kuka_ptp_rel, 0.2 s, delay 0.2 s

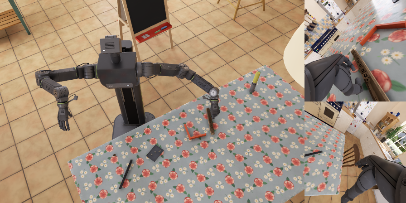R joints 126 63 -99 111 -94 81 -131, 504 -260 1197, 0 0 -100, 100 0 0, 81, tips 13 -10 103, 18 89 104, 3 89 105, -11 90 102, -24 88 86. L joints -43 51 48 63 103 -54 -65, 219 692 796, 4 0 -100, -100 -6 -4, 12, tips 14 -21 91, 14 -56 91, 6 -37 56, -8 -36 49, -18 -34 44. Torso joints 732. Base. Camera 1354 347 2513, -60 -6 -80, -1 100 -6

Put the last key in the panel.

R: PTP_REL {A1 0.06, A2 0.10, A3 0.03, A4 0.13, A5 0.01, A6 0.05, A7 0.03}
L: PTP_REL {A1 1.25, A2 0.64, A3 -0.63, A4 -1.60, A5 0.14, A6 -0.44, A7 -0.69}
L: GRIP(11.3)
L: SET_middle({middle_x 0.0, middle_y -0.3, middle_z 1.1})
L: SET_ring({ring_x 0.0, ring_y -0.9, ring_z 0.7})
L: SET_little({little_x 0.0, little_y 0.6, little_z 1.6})
